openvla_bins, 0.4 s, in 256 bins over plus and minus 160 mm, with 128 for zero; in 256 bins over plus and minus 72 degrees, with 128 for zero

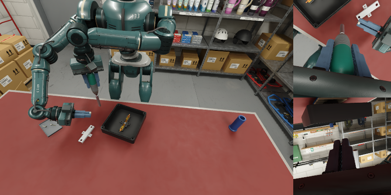R -295 87 681, 93 8 36, -22 -65 72, 3. L -233 -59 586, -5 70 71, -94 22 -28, 30. Base. Camera 677, 5 -70 -71

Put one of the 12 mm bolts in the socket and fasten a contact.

148 128 133 134 131 128 0 128 128 128 128 128 128 1 128 128 128
